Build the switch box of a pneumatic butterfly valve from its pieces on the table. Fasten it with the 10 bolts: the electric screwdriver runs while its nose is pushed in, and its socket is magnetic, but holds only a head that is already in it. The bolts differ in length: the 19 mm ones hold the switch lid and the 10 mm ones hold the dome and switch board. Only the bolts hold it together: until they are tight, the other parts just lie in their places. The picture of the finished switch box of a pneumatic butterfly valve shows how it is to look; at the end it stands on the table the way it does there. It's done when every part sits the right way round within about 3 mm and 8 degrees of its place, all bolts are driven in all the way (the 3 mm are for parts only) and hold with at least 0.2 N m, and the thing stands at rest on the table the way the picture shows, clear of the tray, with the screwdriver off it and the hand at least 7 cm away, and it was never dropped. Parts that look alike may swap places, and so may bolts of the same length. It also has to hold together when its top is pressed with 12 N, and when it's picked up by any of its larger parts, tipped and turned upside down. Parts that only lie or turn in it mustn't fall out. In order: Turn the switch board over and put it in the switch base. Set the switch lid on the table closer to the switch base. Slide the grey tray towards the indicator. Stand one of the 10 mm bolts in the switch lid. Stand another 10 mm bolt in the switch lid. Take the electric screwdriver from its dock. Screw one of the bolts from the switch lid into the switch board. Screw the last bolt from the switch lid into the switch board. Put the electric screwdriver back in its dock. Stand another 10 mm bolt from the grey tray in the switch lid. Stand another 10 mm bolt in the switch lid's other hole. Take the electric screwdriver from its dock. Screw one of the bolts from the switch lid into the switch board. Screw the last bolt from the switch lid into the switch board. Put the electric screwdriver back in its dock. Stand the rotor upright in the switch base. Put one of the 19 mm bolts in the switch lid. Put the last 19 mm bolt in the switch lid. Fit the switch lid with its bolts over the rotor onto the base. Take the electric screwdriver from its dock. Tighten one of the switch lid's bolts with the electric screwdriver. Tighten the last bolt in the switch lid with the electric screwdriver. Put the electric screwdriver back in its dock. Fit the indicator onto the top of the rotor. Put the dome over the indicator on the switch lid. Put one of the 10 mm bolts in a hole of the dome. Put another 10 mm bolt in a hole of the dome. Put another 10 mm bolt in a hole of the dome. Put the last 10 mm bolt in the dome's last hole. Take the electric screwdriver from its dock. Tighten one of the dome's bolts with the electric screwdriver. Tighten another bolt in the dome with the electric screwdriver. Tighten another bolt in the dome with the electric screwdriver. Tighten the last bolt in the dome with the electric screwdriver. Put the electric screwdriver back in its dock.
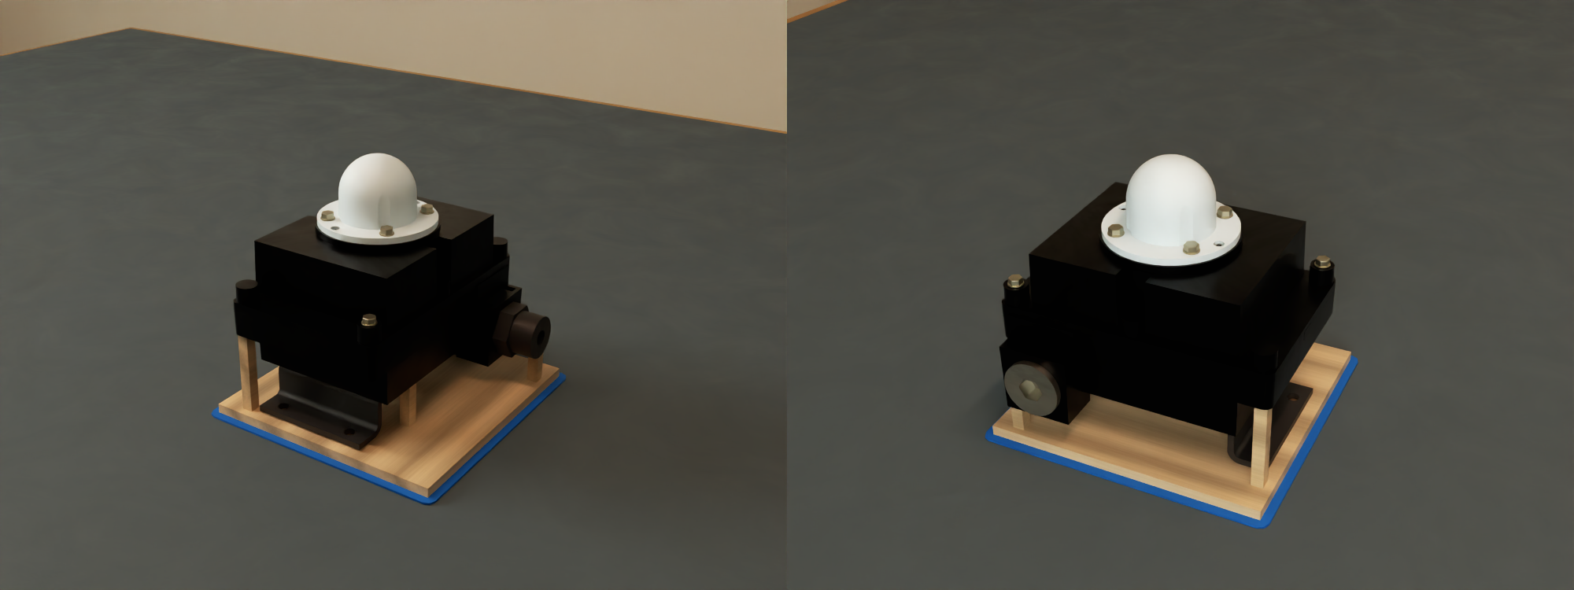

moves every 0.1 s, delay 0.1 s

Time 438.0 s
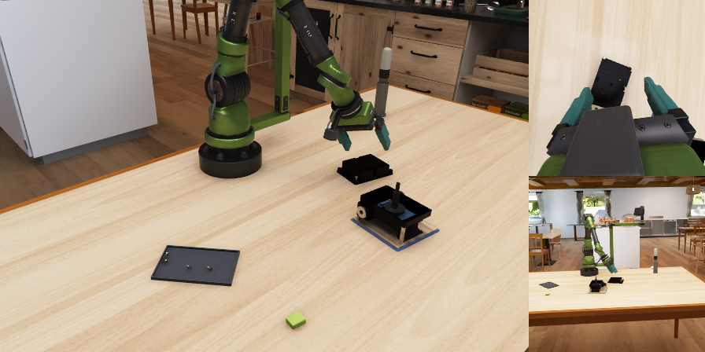C529 R564621507546584529580475445094e493512509

R502507504507517506500
R502508504507517506500
R502509503507517506500
R502510503506515505500
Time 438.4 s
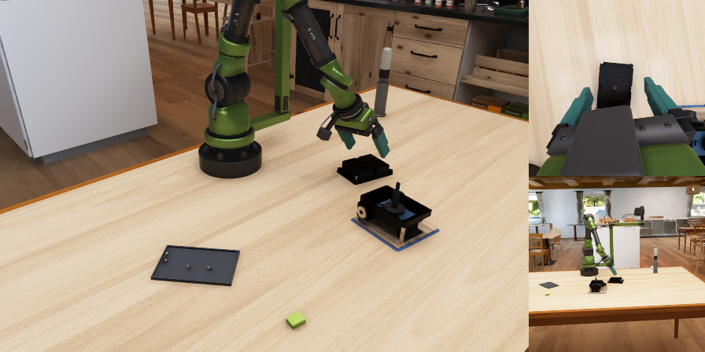C529 R565624509545586526565489425094e496513509

R501511502505512504500
R501510501504509503500
R501507501502505502500
R500505501501502501500
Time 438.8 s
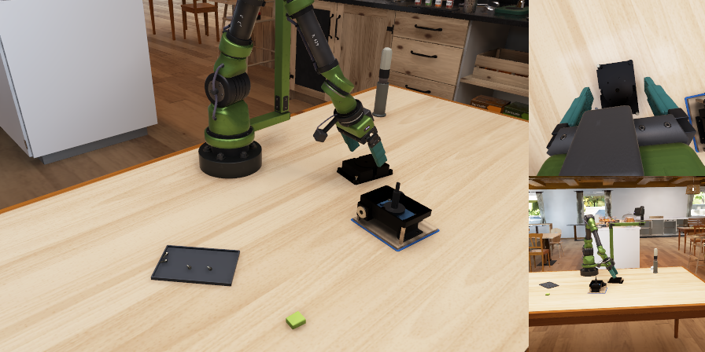C529 R566629510544587524550499413094e499514507

hold
hold
hold
hold
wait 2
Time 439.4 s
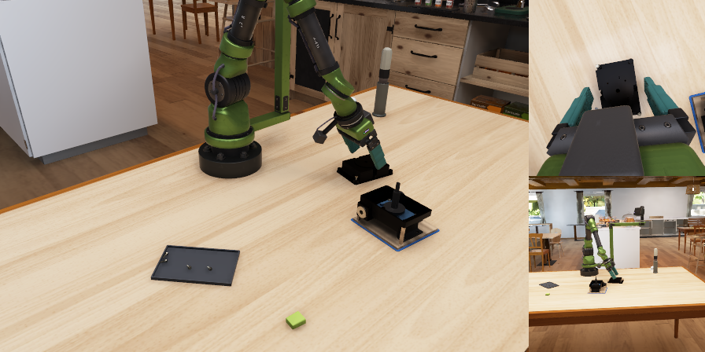C529 R566630510543587524548500412094e500514506

hold
R501501500
R501504500
R500508500
R499513500
R499516500
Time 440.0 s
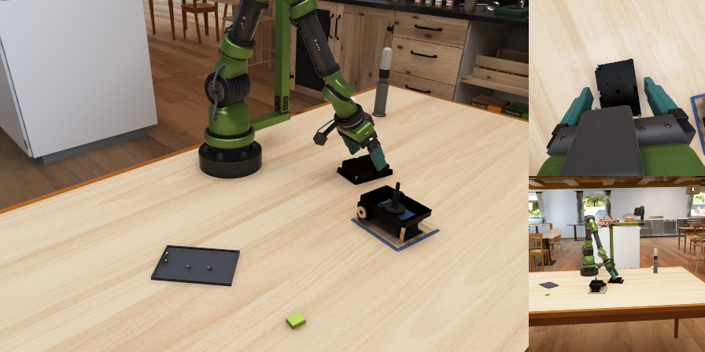C529 R566632510543587524548500413094e502515505

R499513500
R500507500e504504490
R500503500
hold
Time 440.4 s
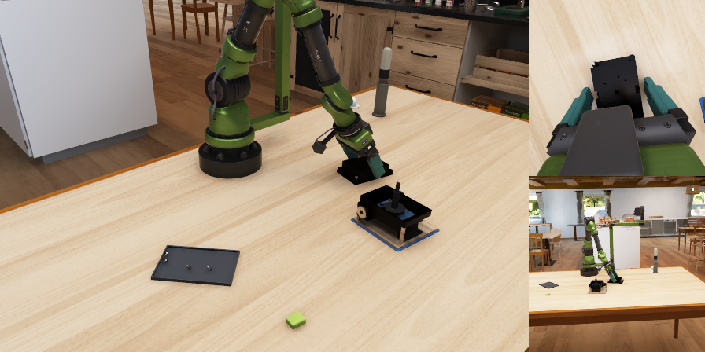C529 R566637510544587524548500412094e505518500

hold
R500500500500500500460
R500500500500501500460
R500500500500501500460
R500500500500500500500
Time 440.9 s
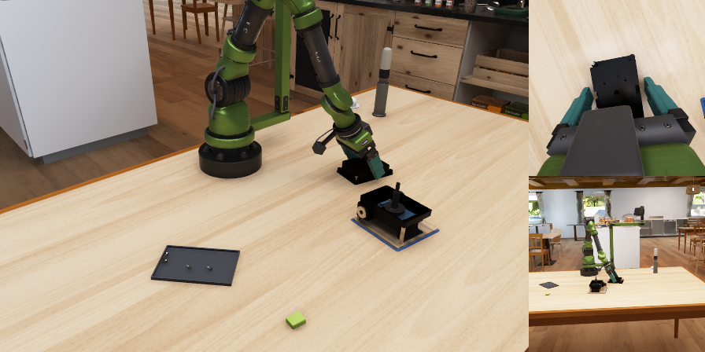C529 R566637510544587524548500412094e505518499

R500500500500500500460
R501501501500500500490
R502501501500500500490
R502501501500500500490
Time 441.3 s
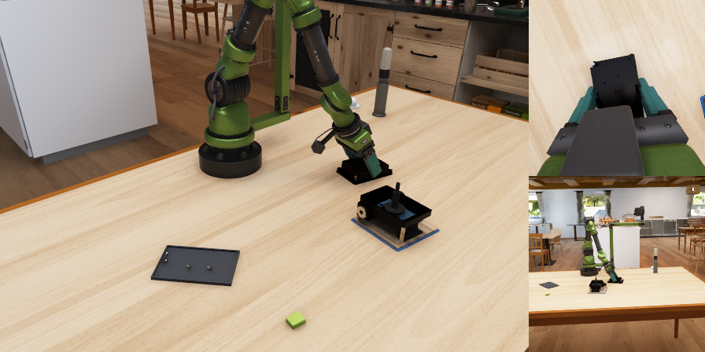C529 R566637510544587524548500412075e505518500

R502501501500500500490
hold
hold
hold
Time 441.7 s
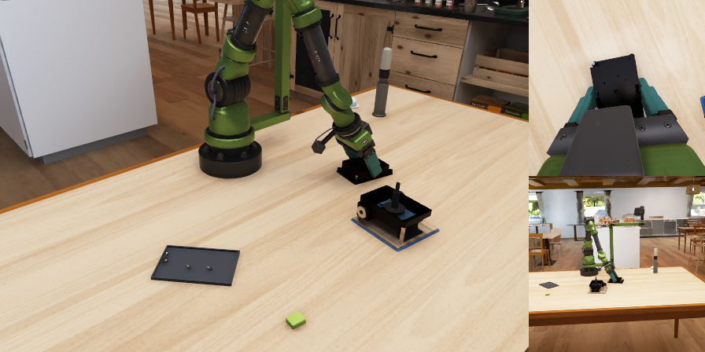C529 R566637510544587524548500412075e505518500

R501501500
hold
hold
hold
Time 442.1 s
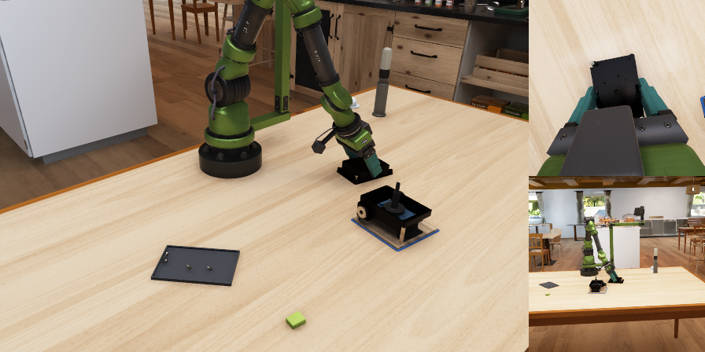C529 R566637510544587524548500412075e505518500

hold
hold
hold
hold
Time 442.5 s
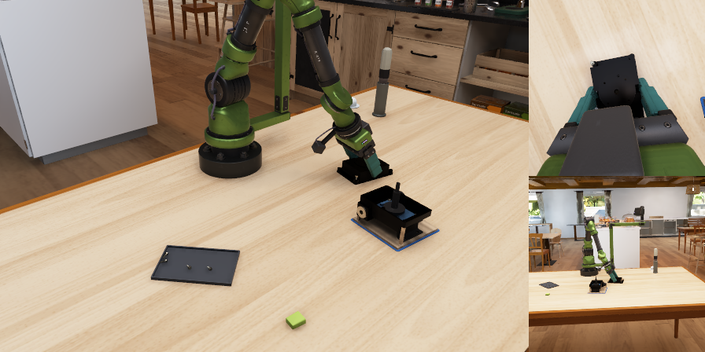C529 R566637510544587524548500412075e505518500

hold
hold
hold
hold
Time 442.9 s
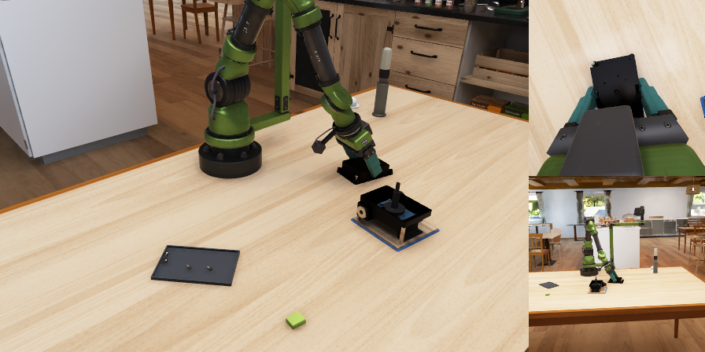C529 R566637510544587524548500412075e505518500

hold
hold
hold
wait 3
R501498500
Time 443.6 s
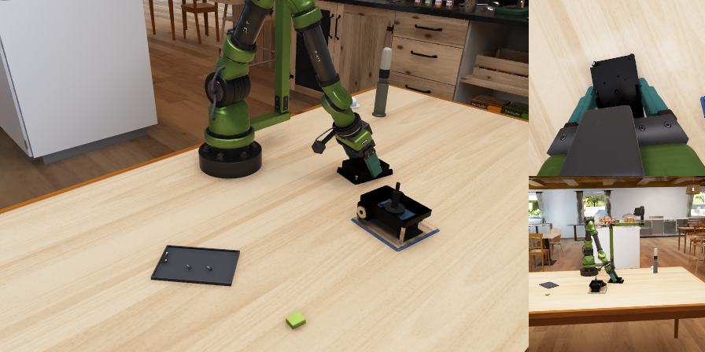C529 R566637510544587524548500412075e505518500

R501495500
R500489500499498499500
R499483499498497499500
R500481497496494499500
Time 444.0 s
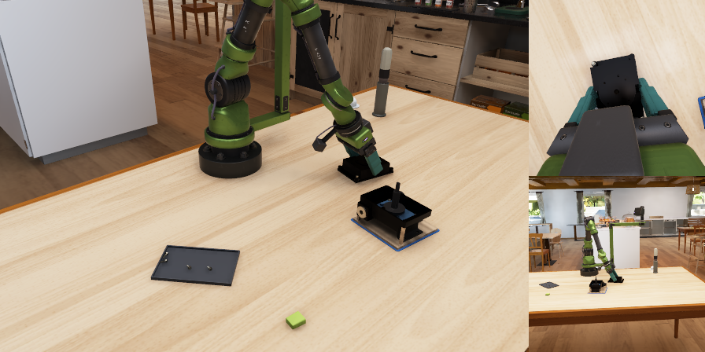C529 R566635510544587524549500413075e504517502

R501482495494491498500
R501484493492488497500
R500485492490486497500
R500487492489484497500
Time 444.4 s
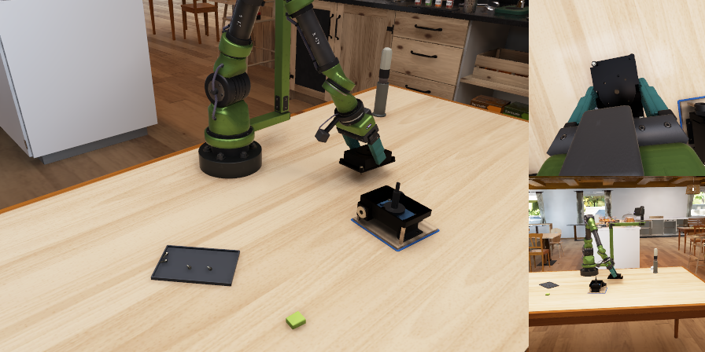C529 R566627508543587522559491420075e498513508

R501488492489484497500
R501488492490484497500
R501489491490484497500
R501490491489484497500
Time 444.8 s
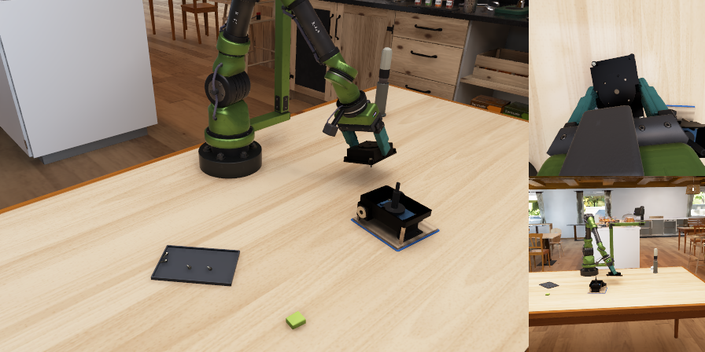C529 R566622505542589519576477439075e494512511

R501490491489485497500
R500491491490484498500
R500492491490484498500
R501492492490484498500
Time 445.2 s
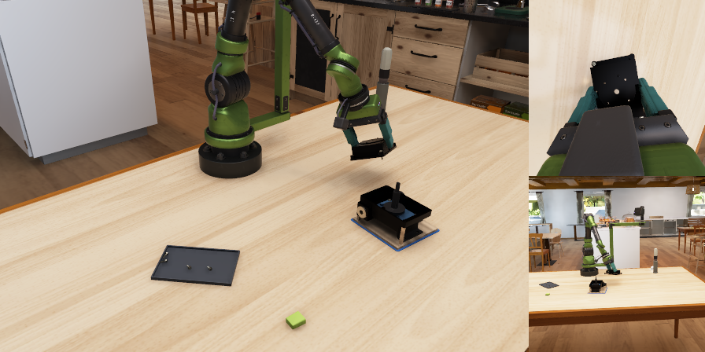C529 R566618501542590515586466463075e491511512

R501492492489484498500
R500492491489484499500
R500492491490484499500
R501493491490484499500
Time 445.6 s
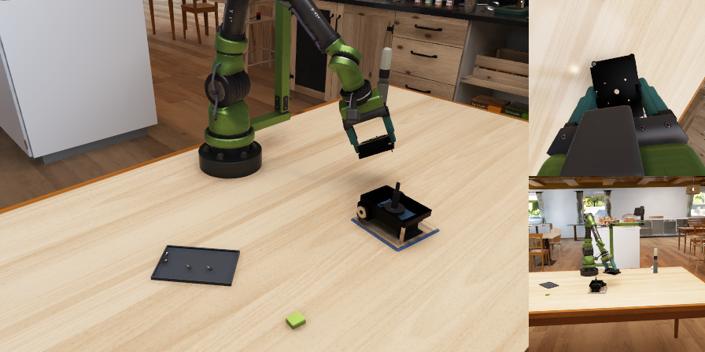C529 R567615497541591510591460491075e490511513

R501493492490484499500
R500493492490484499500
R500493491490483499500
R501493491490483499500
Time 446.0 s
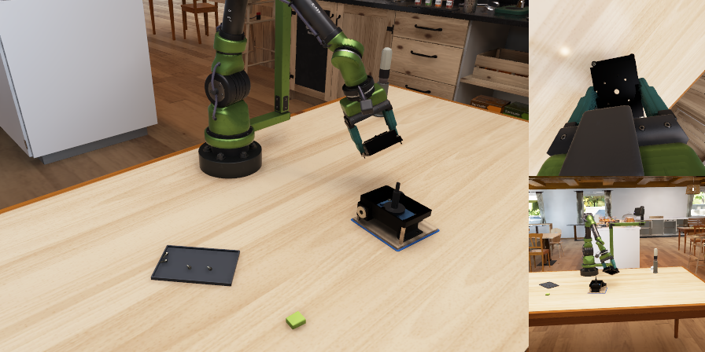C529 R567612493540591507589459519075e488510514

R500493492490484500500
R500493492490484500500
R500493491490484500500
R501494491490484500500
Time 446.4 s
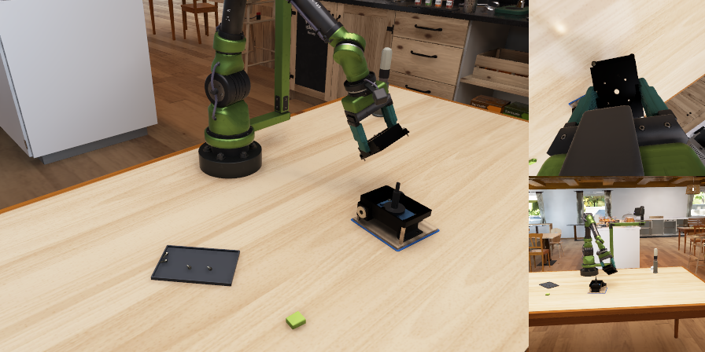C529 R567609490539592503581464547075e487510514

R501495492490483501500
R500496492490483501500
R499495491490484501500
R500495492490484501500
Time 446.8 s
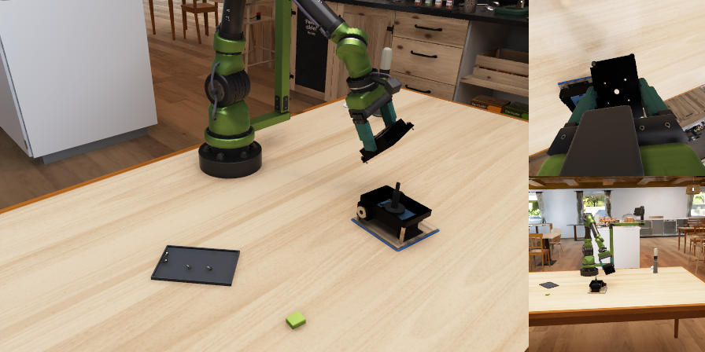C529 R567607486538592499566473570075e487510514

R500495492490483501500
R501496492491483501500
R501496492491484501500
R501496492490484502500
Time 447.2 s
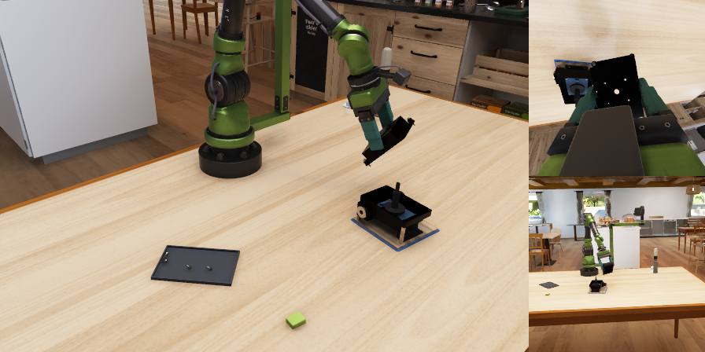C529 R567605482538592495546485587075e487510514

R500496492490483502500
R500496492491483502500
R500496492491483502500
R500497491490483503500
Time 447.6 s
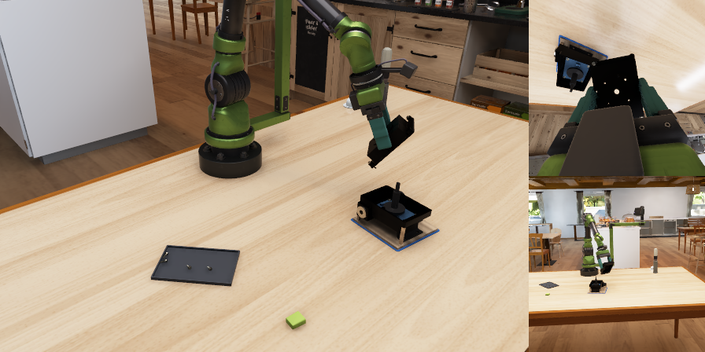C529 R568604479537593492523500597075e487510514

R501498491490484503500
R501498492491484503500
R501497492491483502500
R500497492491483503500
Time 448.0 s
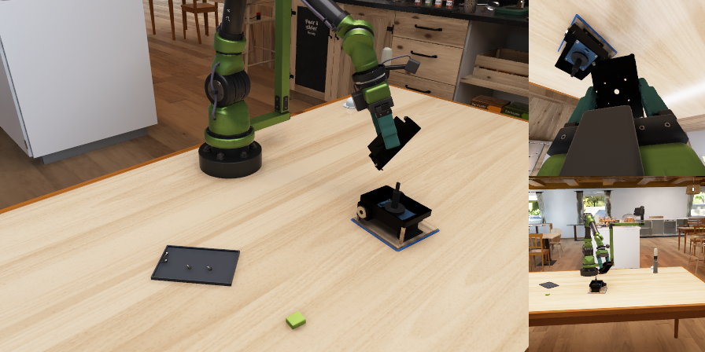C529 R568603475536593487498514599075e488510514

R500497491491484503500
R500497492491484503500
R500498491490484504500
R500498492491483504500
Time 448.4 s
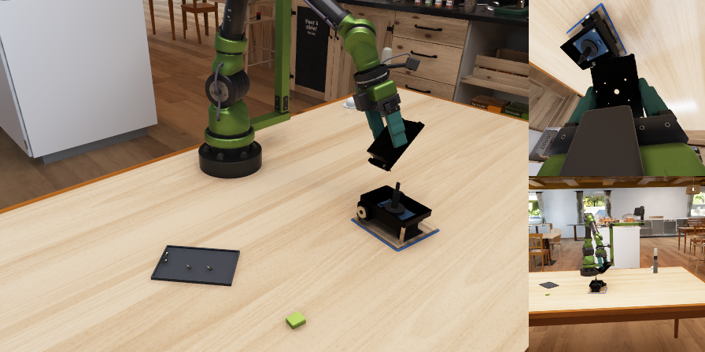C529 R568602471535592484473527592075e489510515

R500498492491483504500
R499499490491484504500
R500499492491484504500
R500499491491484505500
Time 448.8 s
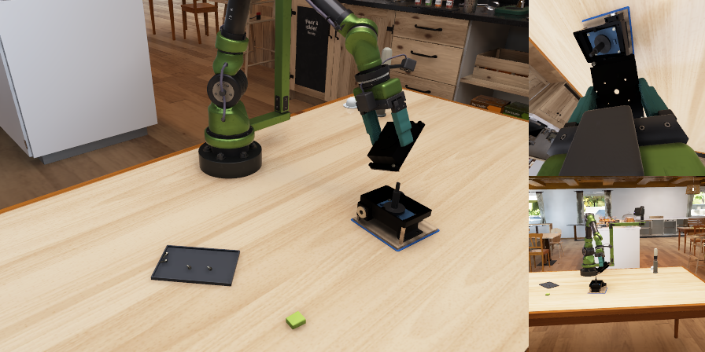C529 R568601468534592480449536578075e491511516

R500499492491483505500
R500499492491483505500
R501500492491484505500
R501500491491484505500
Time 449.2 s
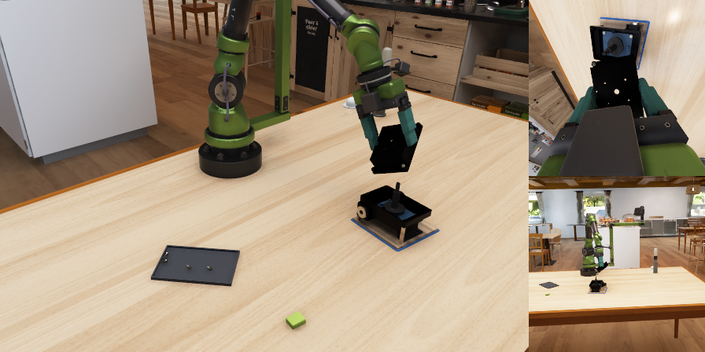C529 R568601464533591476429541557075e493511517

R501500491491484505500
R501500492492484506500
R501500492492483506500
R500501491491483506500
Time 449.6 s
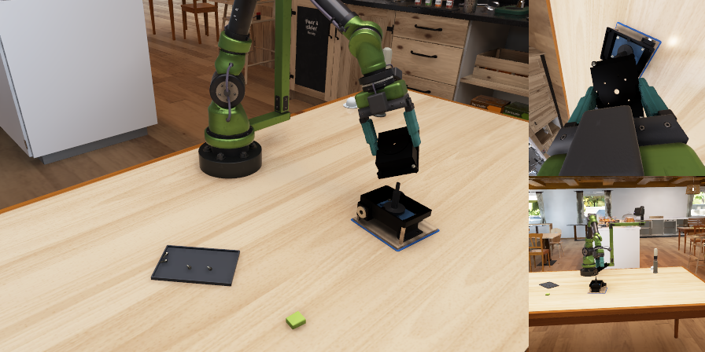C529 R569601461532591472415540533075e496512518

R499501492491484506500
R499501492491484506500
R500501491492484506500
R500502492492484507500
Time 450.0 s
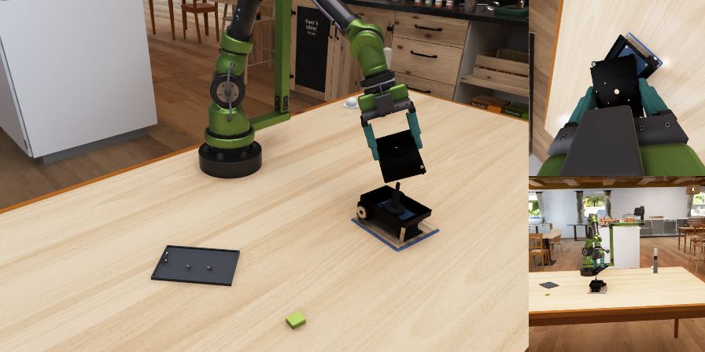C529 R569602457531590468406535505075e498512518

R500502492492484507500
R501503492491484507500
R500503491491484507500
R500505492492484507500
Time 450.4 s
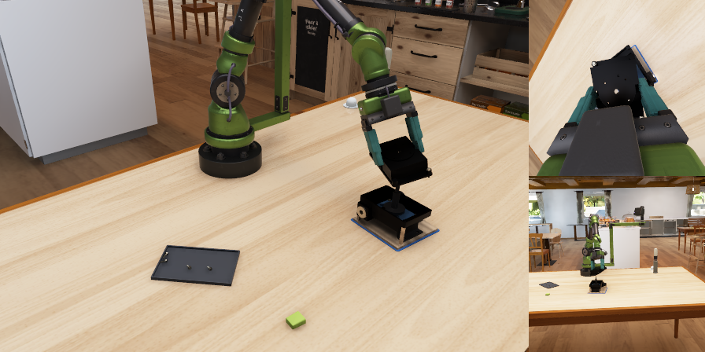C529 R569603453530589465405524479075e501513519

R500506491492485507500
R500507492492485507500
R501507493493486507500
R500510494494489506500
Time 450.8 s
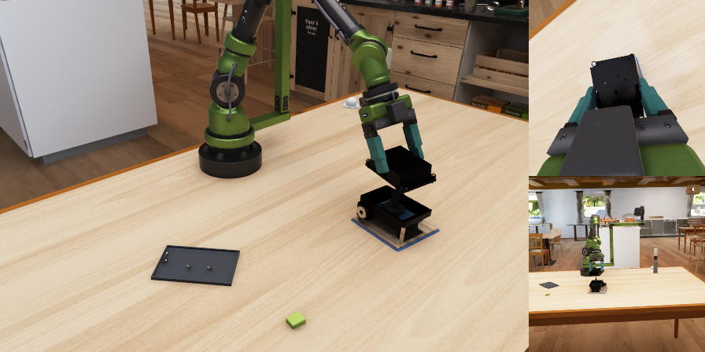C529 R569606450530587461411510455075e505515518

R500512496496492504500
R499515498498496502500
R499515499499499501500
R500514501
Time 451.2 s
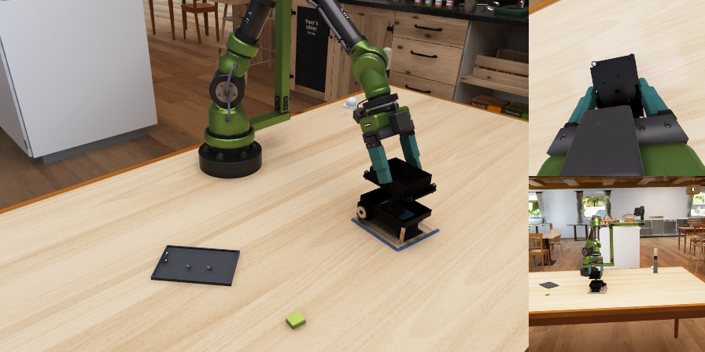C529 R569611448529587460417501444075e509516517

R500511501
R500507500
R500503500
hold
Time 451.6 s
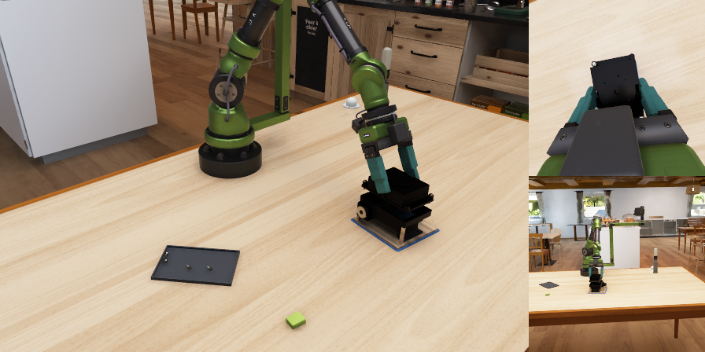C529 R569616448528587459417501444075e512518516

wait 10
R500500500
hold
R500501499
R500502499
